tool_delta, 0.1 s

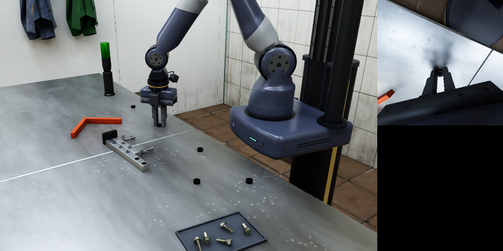R -97 445 1073, 0 100 0, 95 0 -30, 15. Base. Camera 1218, 0 39 92, 100 0 0

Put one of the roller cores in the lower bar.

R499500493500500500485
